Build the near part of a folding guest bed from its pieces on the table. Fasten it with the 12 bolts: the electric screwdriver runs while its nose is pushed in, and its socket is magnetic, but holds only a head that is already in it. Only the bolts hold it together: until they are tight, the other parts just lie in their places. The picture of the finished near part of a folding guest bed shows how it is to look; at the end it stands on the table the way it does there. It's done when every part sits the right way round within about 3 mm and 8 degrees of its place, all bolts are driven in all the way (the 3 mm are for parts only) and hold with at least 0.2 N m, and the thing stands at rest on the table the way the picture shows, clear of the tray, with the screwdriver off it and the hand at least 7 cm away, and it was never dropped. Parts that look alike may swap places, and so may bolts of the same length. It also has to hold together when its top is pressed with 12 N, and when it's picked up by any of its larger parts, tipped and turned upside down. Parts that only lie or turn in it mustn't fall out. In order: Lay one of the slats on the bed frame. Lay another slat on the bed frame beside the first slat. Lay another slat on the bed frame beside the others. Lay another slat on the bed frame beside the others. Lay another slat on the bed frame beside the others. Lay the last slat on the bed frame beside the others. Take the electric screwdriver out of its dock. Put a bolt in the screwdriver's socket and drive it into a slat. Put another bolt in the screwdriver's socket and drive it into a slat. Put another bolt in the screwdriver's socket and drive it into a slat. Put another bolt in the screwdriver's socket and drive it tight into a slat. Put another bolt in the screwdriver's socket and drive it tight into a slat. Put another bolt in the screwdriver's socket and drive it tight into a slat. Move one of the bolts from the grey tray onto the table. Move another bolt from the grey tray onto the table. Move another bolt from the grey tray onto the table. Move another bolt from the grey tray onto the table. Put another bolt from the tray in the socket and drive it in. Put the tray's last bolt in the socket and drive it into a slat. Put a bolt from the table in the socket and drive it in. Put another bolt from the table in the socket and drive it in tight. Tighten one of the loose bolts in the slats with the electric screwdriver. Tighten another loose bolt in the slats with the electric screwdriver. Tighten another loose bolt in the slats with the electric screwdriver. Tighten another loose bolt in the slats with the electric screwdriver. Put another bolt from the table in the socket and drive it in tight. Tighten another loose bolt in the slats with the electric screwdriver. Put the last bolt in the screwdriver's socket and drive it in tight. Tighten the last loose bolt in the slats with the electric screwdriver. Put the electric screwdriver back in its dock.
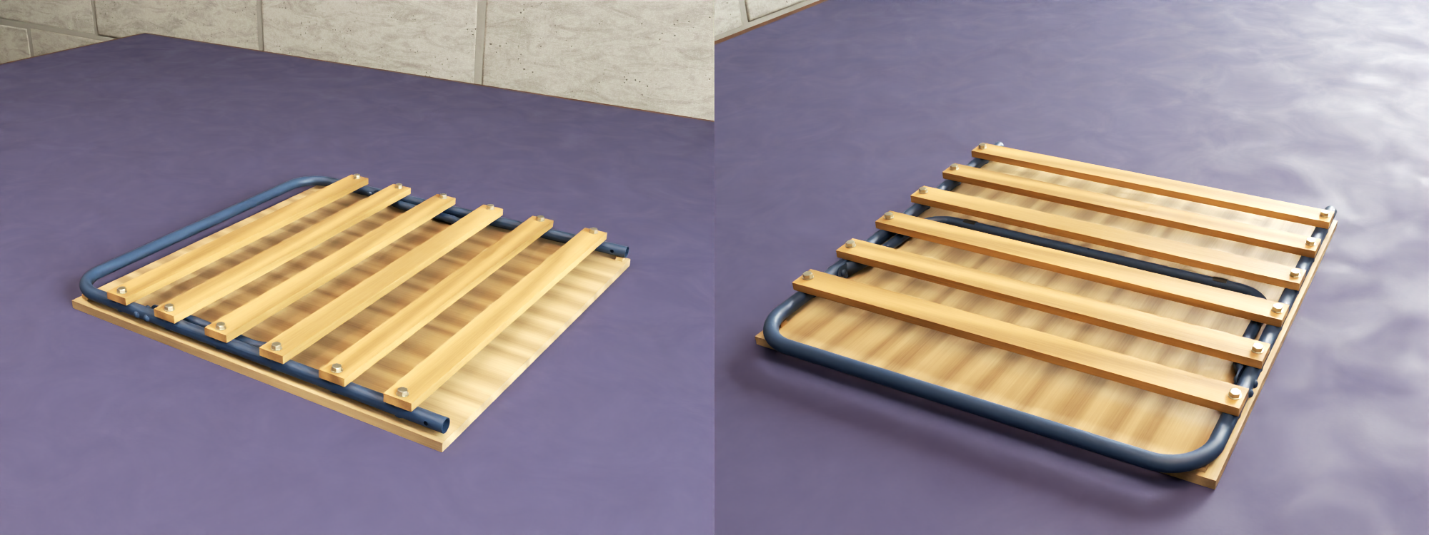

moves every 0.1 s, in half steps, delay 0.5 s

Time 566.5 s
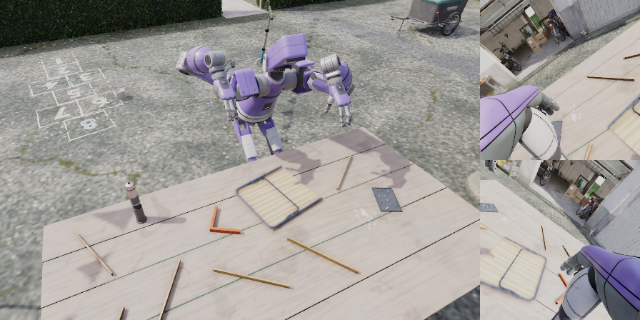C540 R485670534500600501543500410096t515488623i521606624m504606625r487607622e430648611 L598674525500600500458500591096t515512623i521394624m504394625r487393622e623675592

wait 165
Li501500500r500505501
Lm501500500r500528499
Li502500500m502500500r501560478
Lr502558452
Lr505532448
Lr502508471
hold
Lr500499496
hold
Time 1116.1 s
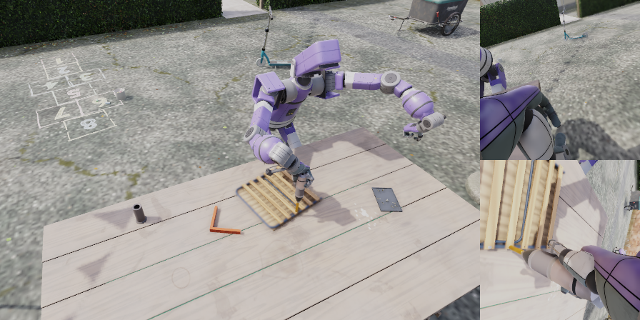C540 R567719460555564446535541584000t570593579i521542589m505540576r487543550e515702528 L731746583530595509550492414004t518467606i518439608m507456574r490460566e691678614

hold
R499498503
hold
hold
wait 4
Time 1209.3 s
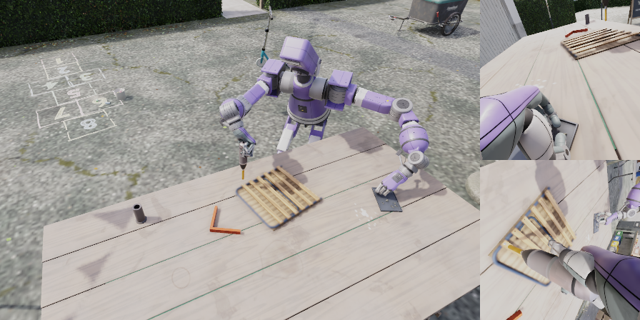C540 R498711498482564425590541514000t570593579i521540587m505539575r487543548e497698592 L662764503480595524577500564004t518467607i518439608m507457574r490460566e694694574

hold
L500502500
hold
L500502500
L500502500
L500502500
L500504500
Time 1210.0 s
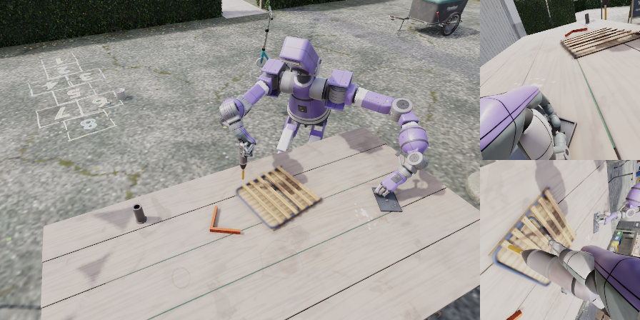C540 R498711498482564425590541514000t570593579i521540587m505539575r487543548e497698592 L662765504480595524577500564004t518467607i518439608m507457574r490460566e694695574

hold
L500500500
hold
hold
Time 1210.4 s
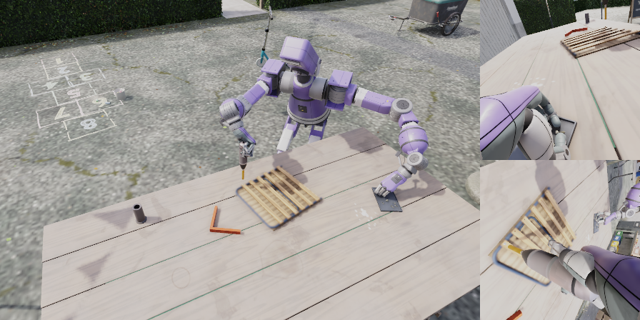C540 R498711498482564425590541514000t570593579i521540587m505539575r487543548e497698592 L662765504480595524577500564004t518467607i518439608m507457574r490460566e694695574

Li500499500
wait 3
L501500502
L501502502
L500504500t500498500i500502500
L500504500t500498499i500502499m500500499
Lt500496498i500504498m500500497r500500497
Lt500496498
Lm500500497r500500497
Li500502500m500500497r500500497
Lt500498500m500500497r500500497
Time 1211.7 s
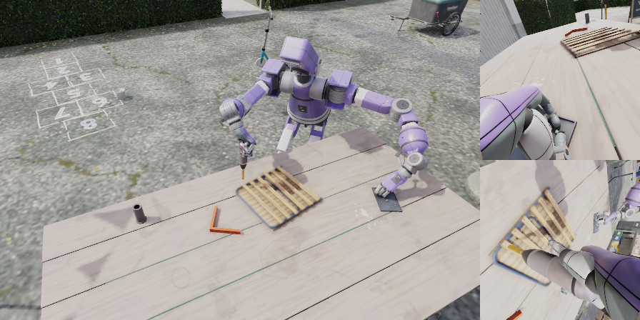C540 R498710498482564425590541514000t570593579i521540587m505539575r487543548e497698592 L662766503479595524576500564003t518466607i518440608m507457574r490460566e694695574

L500500500i500502500m500500497r500500497
Lt500498500i500502500m500500497r500499497
Lt500497499m500500497r500499497
Li500502500m500500497
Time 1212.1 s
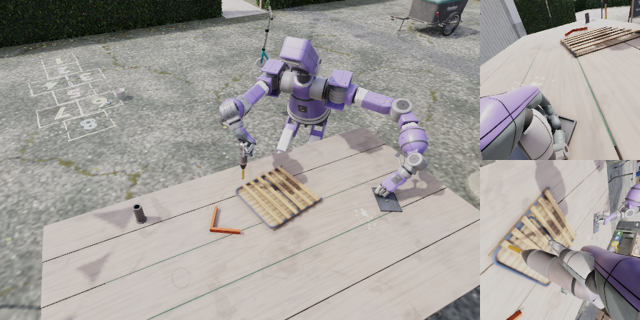C540 R498711498482564425590541514000t570593579i521540587m505539575r487543548e497698592 L662766504480595524576500564000t518462605i519443606m507457570r490460562e694695574

Lt500497499r500499498
Lt500499500m500499498
Lt500502501i500498501m500499501r500499501
Lm500500504r500501504
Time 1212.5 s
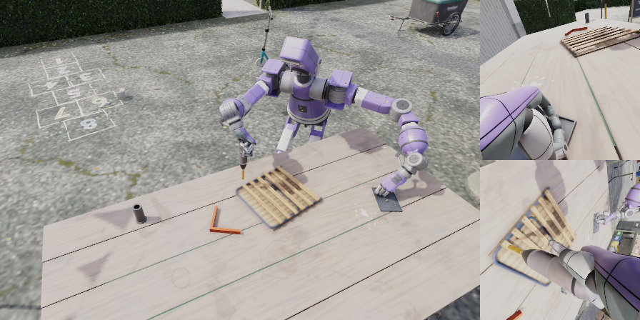C540 R498711498482564425590541514000t570593579i521540587m505539575r487543548e497698592 L662766504480595524577500564000t518461605i519445606m507456566r490459558e694695574

L500502500t500500501i500501500m499501506r500501505
Lt500497499i500504499m500500503r500500503
Lt500496499m500499498r500499499
Lm500500497r500499497
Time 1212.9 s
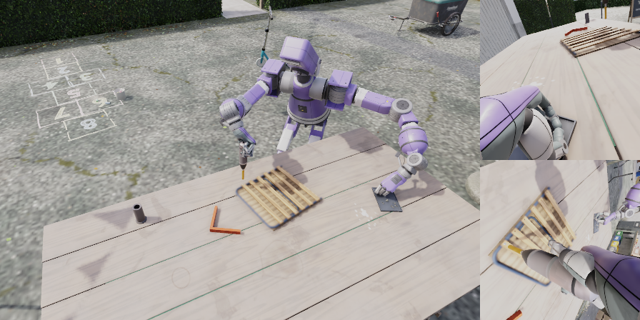C540 R498711498482564425590541514000t570593579i521540587m505539575r487543548e497698592 L662766504480595524577500564000t518459605i519446607m507456564r490458556e694695574

Lt500496499m500500497
Li501503498m500500497r500499497
Lt500496498
Lm500499498
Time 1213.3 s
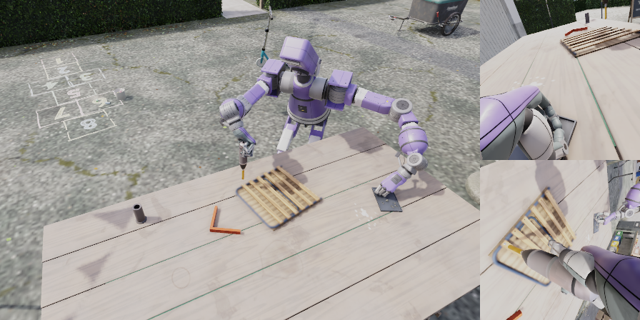C540 R498711498482564425590541514000t570593579i521540587m505539575r487543548e497698592 L662766504480595524576500564000t518460605i519446607m507456568r490459561e694695574

hold
hold
hold
Li500503499
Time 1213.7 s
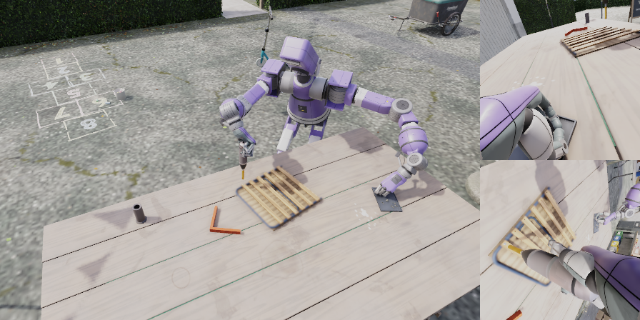C540 R498711498482564425590541514000t570593579i521540587m505539575r487543548e497698592 L662766504480595524576500564000t518459606i519446607m507456564r490457557e694695574

L501498502t500497499
L501492502t500498499i500502499m500500501r500500501
L500484500t500499499i500501499m500501502r500501501
L500478500m500501503r500501502
L500470500m500501503r500501503
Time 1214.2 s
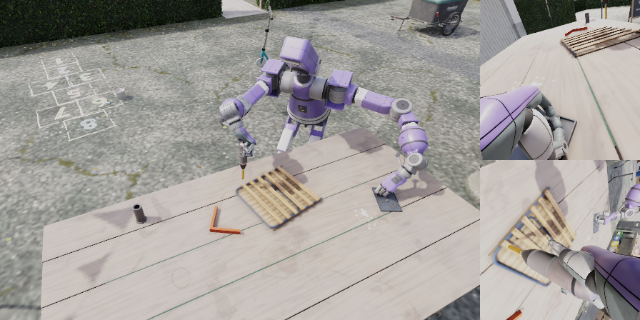C540 R498711498482564425590541514000t570593579i521540587m505539575r487543548e497698592 L662766504480595524576500564000t518459605i519446607m507455563r490457556e694695574

L500464500t500499500m500500503
L500474500
hold
hold
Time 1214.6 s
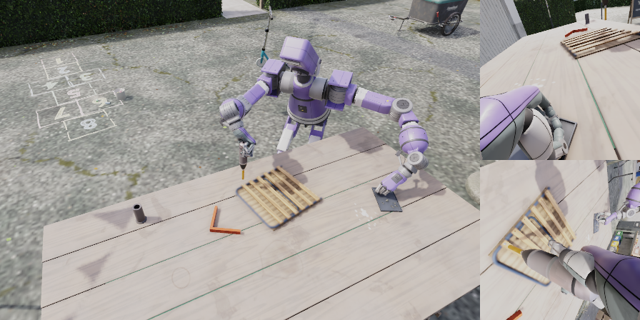C540 R498711498482564425590541514000t570593579i521540587m505539575r487543548e497698592 L662763504480595524577500564000t518459605i519446607m507456565r490458557e695694575

L500500500
hold
hold
hold
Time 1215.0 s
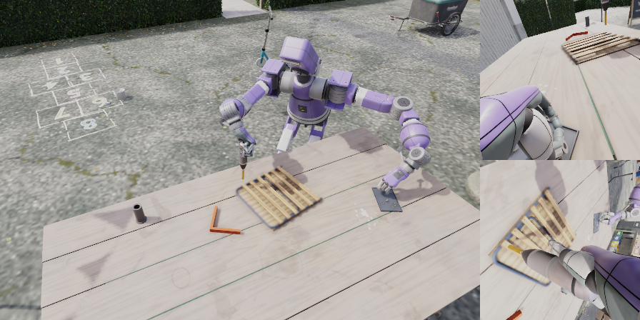C540 R498711498482564425590541514000t570593579i521540587m505539575r487543548e497698592 L662758504480595524577500564000t518459606i519446607m507456567r490458560e695693576

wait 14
R501494502 L498496501
R503472505 L491476504496508497500
R503446512 L482456509490518494500
R508422521501500497500 L468444517484530490500
R514412529 L458444524479540488500
R526414541501498497500 L448452527472548487500
R538422553500496496500 L443464529468554489500
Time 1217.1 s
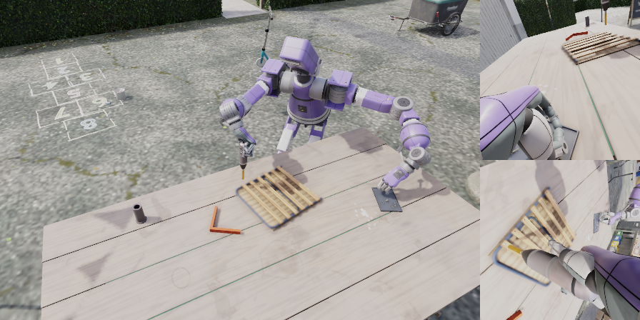C540 R498710498482564425590541514000t570593579i521540587m505539575r487543548e497697592 L662757504480595524577500564000t518459606i519446607m507456567r490458560e696693577

R549444561501496493500 L443476529467556491500
R560460565500496491500 L444482531466558494500
R570482560502496490500e484530512 L445490528466556498500
R582498556502494490500e483530515 L445494528465554501500
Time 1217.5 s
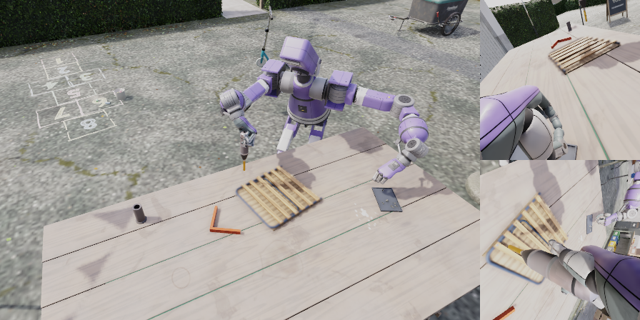C540 R501694502483564425590540514000t570593579i521540587m505539575r487543548e496690592 L655746507492599514590501544000t518459606i519446607m507456567r490458560e698691580

R591516547502494490500 L445496528465556506500
R595522537501494488500 L446498526467554509500
R598534524501494488500 L448506525468554513500
R599540513501494488500 L448508525469556515500
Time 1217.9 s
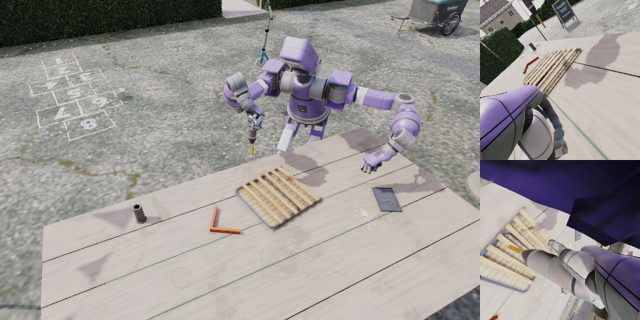C540 R512683515488564424592536516000t570593579i521540587m505539575r487543548e493694594 L643741513499600490600501504000t518459606i519446607m507456567r490458560e698691582

R597544503502496490500e523534493 L449508524471556518500
R597546494500496491500e518522496 L447510523471556523500
R593548487500496491500e512512497 L448514520474556525500
R588554480501494493500e511508495 L448518520477556526500
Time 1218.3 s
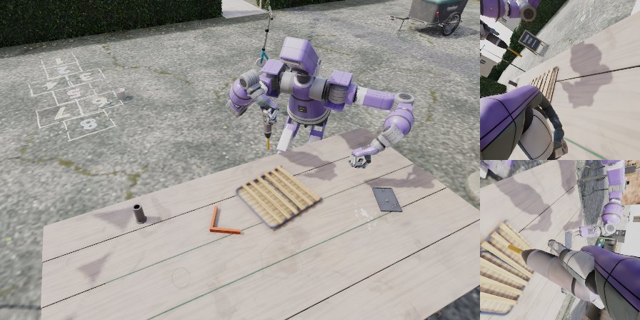C540 R531686524495564423593530519000t570593579i521540587m505539575r487543548e494703595 L631741518486594467593501464000t518459606i519446607m507456567r490458560e699691583

R577556476501496493500e514510493 L446520517479556530500
R567558477499496494500 L448524516482554531500
R557554480 L447532514486554531500
R550546483501498497500 L446538512489552532500e449518434
